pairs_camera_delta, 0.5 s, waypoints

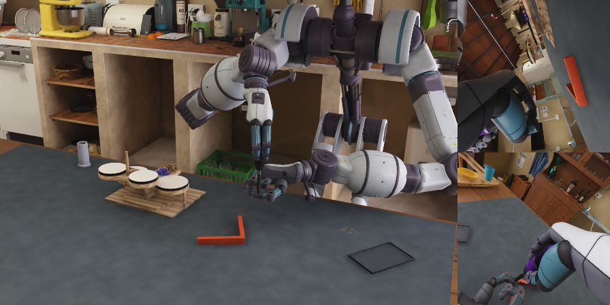R 87 -2 1449, -1 94 35, -10 35 -93, 24, tips 22 36 153, 34 80 154, 10 82 154. L 79 120 1491, -43 44 -78, 89 34 -30, 0, tips 24 -50 133, 28 -66 135, 9 -55 81. Base. Camera 1547, 0 -93 -37

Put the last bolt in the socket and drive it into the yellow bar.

R: position x=+0 y=+8 z=+2 grip=-15 thumb thumb_x=+1 thumb_y=+27 thumb_z=-9 index index_x=-2 index_y=-10 index_z=-2 middle middle_x=-1 middle_y=-17 middle_z=-7 | L: position x=+0 y=+0 z=+0 thumb thumb_x=+1 thumb_y=-3 thumb_z=-2 index index_x=+0 index_y=+4 index_z=-1 middle middle_x=+0 middle_y=+0 middle_z=+0 | base forward=+0 left=+0 turn_left=+0.0
